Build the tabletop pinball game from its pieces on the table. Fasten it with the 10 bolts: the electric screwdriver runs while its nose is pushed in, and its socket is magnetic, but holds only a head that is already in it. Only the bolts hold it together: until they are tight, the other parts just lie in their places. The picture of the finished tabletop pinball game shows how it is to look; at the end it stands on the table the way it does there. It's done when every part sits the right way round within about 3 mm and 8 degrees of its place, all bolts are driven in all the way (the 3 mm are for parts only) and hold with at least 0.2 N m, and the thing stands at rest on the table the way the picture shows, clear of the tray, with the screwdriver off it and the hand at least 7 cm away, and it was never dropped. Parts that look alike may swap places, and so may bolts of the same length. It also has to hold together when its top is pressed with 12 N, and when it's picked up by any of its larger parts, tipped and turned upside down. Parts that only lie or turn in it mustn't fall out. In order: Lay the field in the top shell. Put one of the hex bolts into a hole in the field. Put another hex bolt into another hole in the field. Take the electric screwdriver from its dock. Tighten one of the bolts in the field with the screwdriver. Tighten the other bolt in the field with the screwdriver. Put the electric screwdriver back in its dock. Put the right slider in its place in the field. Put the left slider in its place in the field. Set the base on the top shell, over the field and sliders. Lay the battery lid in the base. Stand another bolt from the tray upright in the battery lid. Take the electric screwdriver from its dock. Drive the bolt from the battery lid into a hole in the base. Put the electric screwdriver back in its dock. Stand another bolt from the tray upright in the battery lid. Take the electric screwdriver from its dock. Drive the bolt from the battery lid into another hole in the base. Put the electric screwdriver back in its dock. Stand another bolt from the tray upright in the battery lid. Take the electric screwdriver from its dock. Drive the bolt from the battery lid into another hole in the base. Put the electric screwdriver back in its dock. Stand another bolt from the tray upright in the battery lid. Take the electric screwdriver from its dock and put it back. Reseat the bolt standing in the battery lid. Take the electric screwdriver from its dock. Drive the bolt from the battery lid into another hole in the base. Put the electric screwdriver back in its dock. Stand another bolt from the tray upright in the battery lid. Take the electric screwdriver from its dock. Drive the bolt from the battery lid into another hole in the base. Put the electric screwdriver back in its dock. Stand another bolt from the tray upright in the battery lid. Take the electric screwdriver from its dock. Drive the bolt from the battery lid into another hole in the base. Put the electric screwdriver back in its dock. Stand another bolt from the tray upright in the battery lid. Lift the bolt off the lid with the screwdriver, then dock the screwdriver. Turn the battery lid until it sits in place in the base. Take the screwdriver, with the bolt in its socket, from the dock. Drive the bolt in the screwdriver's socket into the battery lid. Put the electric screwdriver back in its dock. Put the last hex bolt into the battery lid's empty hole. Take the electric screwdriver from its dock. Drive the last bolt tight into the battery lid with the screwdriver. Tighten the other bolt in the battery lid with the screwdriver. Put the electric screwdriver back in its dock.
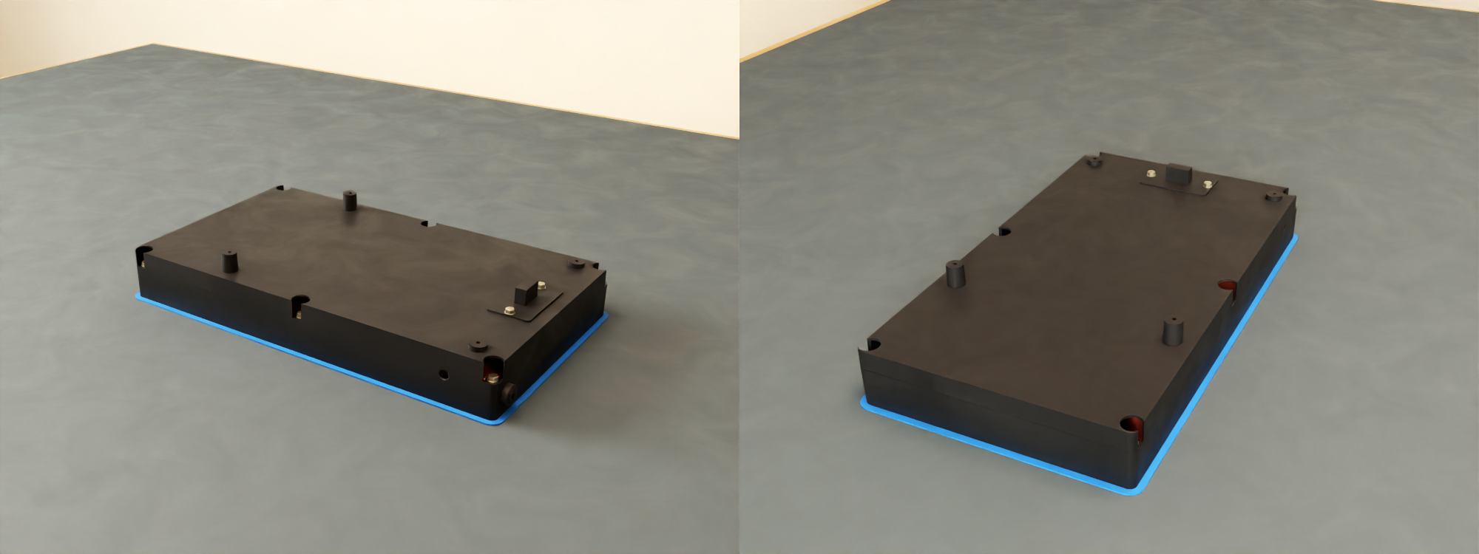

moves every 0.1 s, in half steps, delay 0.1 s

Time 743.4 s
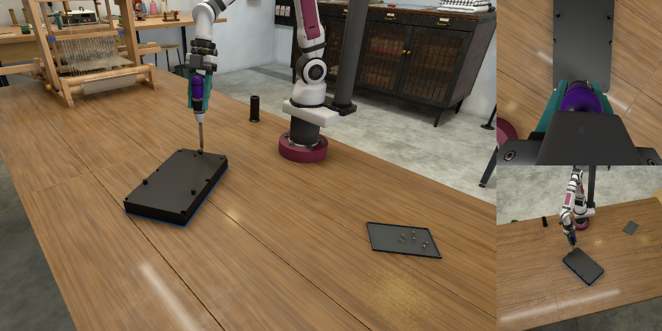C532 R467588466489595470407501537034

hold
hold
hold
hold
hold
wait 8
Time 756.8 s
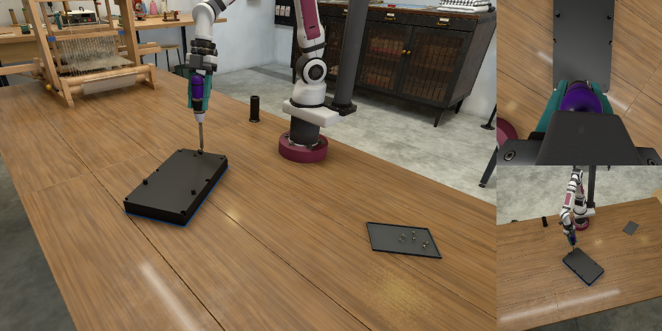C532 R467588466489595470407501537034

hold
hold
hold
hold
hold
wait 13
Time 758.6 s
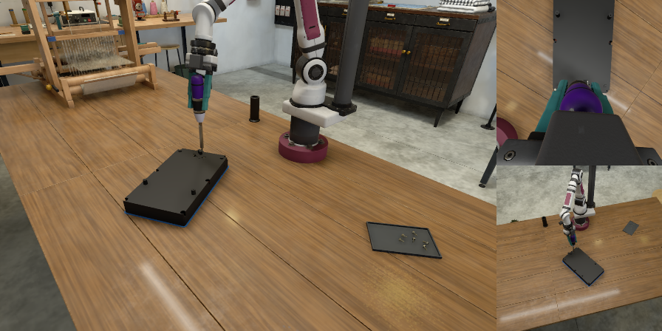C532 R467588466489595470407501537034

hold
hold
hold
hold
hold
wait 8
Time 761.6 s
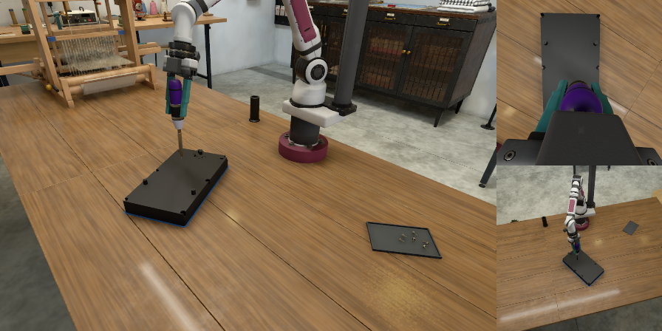C532 R453587449486595471408499540034

R440494424495504506500
R438498423496504507500
R437502421496504507500
R437502421495504506500
R439502422495504506500
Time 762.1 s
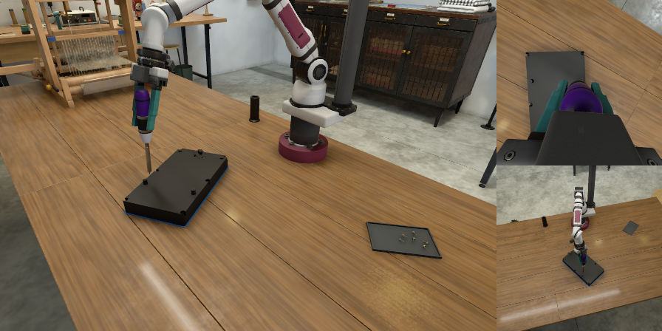C532 R436587428481593469410496543034

R443502428495504506500
R457510444
R476520468
R489518486
R497508496
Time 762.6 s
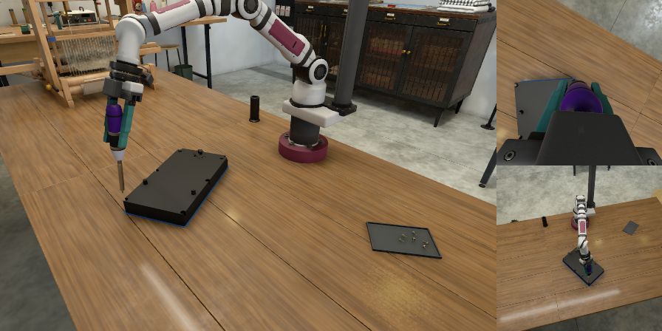C532 R425591414478592467411495545034

hold
hold
R499498502
hold
hold
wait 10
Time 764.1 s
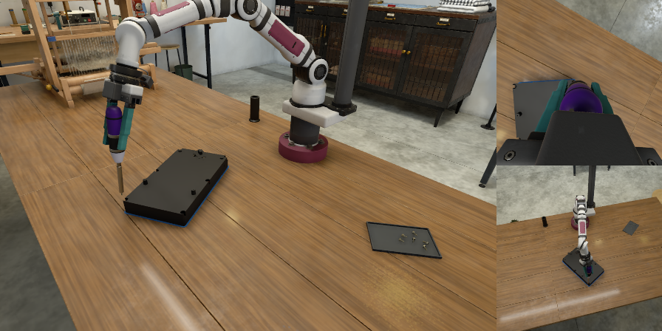C532 R425591414478592467411495545034

hold
hold
hold
hold
hold
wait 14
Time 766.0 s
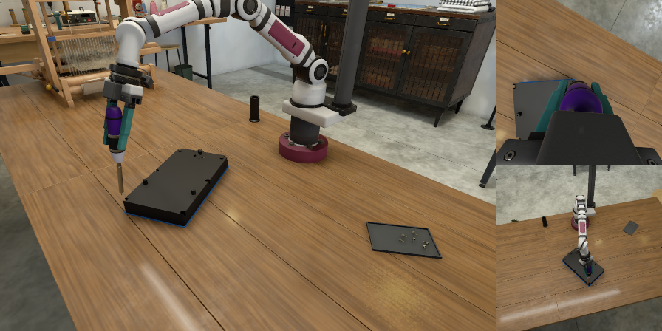C532 R425591414478592467411495545034

hold
hold
hold
hold
hold
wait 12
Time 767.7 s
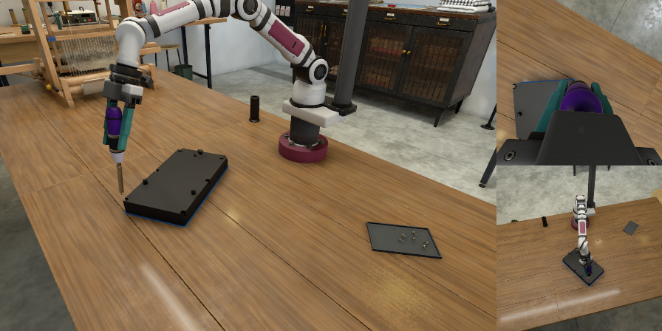C532 R425591414478592467411495545034

hold
hold
hold
hold
hold
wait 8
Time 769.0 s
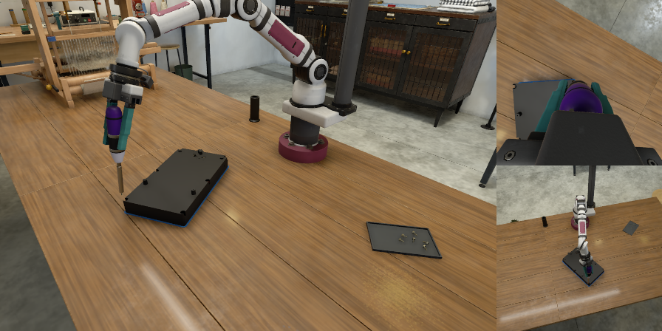C532 R425591414478592467411495545034

hold
hold
hold
hold
hold
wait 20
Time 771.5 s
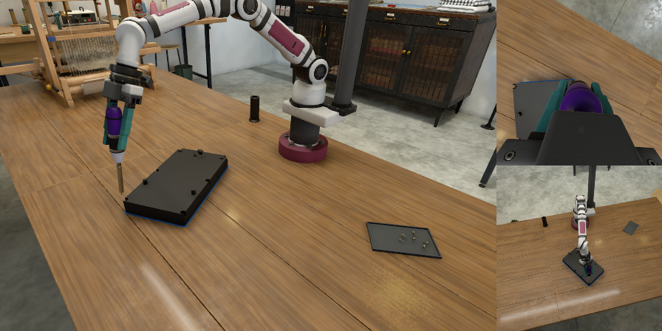C532 R425591414478592467411495545034

hold
hold
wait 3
R505502498
R513508493
R509514491
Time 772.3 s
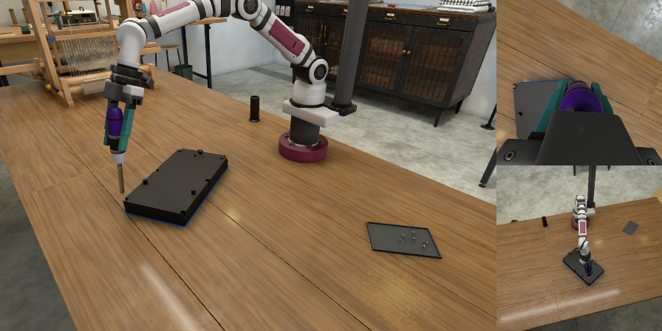C532 R426592413478592467411495545034

R500516496
R497514496
R498512499
R500508500
R502502501
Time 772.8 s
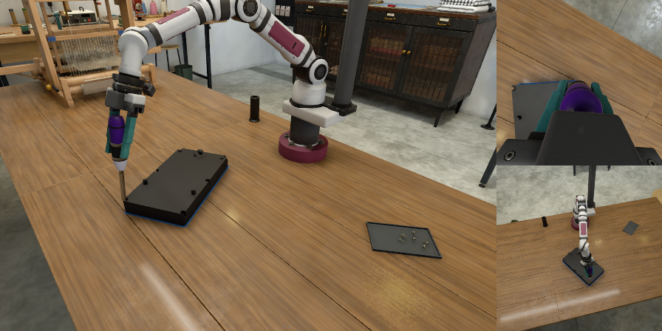C532 R426596412478592467411495545034

R506500501
R508500502
R505500503
R504500502
R500500500501500498500
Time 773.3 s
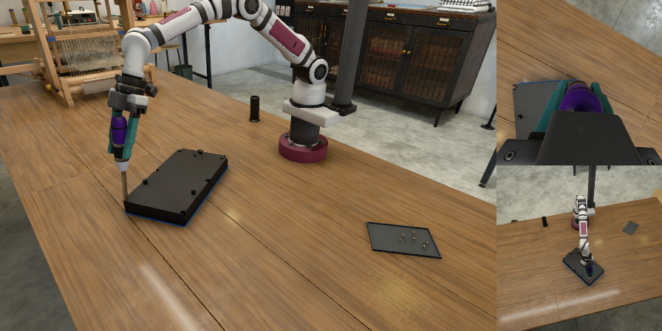C532 R427597412478592467411495545034

R496498498504500493500
R490498497505500491500
R490500497505500491500
R488500496505500491500
R489500495505500491500
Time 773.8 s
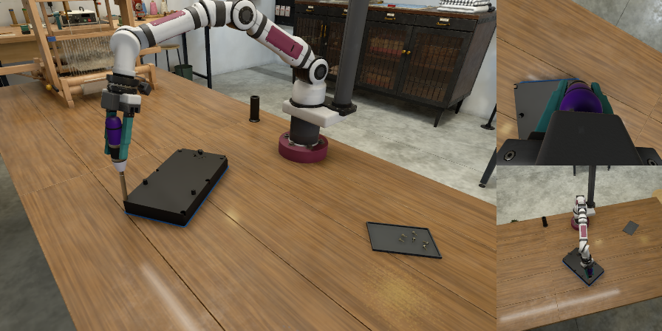C532 R425597412484594470411499545034

R493500496503502495500
hold
hold
hold
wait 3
R497502501
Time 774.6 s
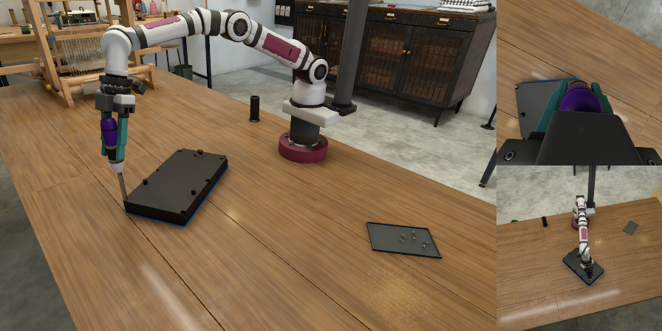C532 R424597411487595472411501546034

R496508500
R496512500
R498512499
hold
hold
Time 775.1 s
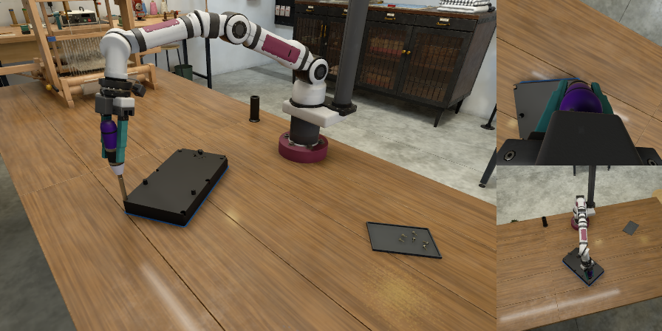C532 R424599411487595472411502546034

R498506499
R500508500
R499508502
hold
R496508500
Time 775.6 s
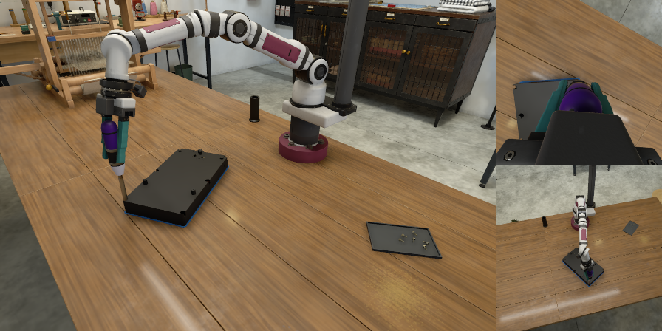C532 R424599411487595471411502546034

R496508500
R496508500
R496508498
hold
R499508497
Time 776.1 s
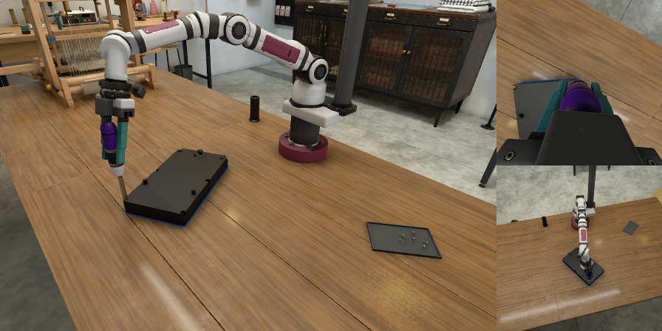C532 R424599411488595472411502546034

R500510500
hold
R499508502
R497508501
R496510503
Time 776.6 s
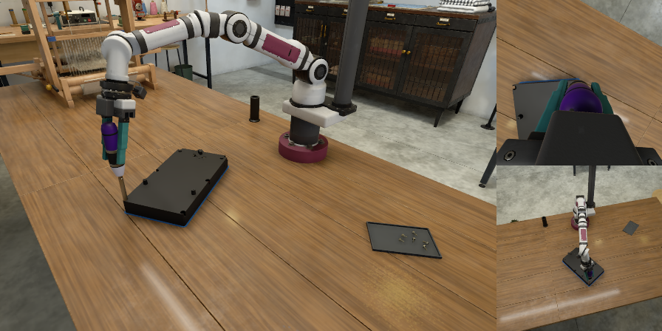C532 R424600411487595471411502546034

hold
R496508500
R496510498502500501500
hold
R500510500
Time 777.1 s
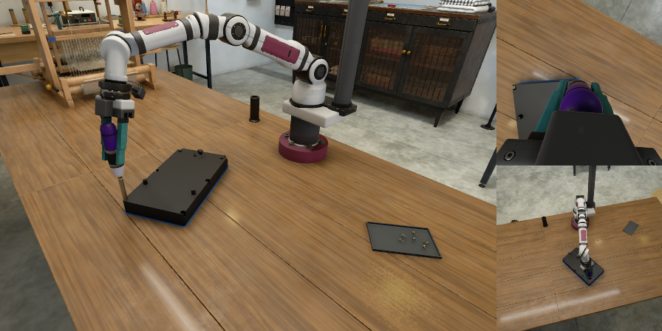C532 R424600411488595471411502546034

hold
hold
R499510502
hold
hold
